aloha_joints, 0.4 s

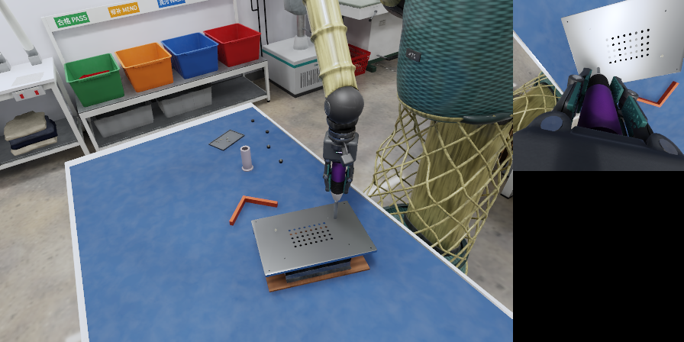R joints 124 -11 46 103 -53 -40 -151, 580 223 233, 0 0 -100, 80 -60 0, 34. Torso joints 765. Base. Camera 971 819 831, -21 -76 -61, -94 33 -9
[2.162, -0.186, 0.796, 1.794, -0.933, -0.702, -2.635, 0.31, 0.765, 0.000, 0.000, 0.000]

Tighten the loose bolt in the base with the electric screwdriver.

[2.162, -0.192, 0.792, 1.796, -0.937, -0.695, -2.629, 0.22, 0.765, 0.000, 0.000, 0.000]
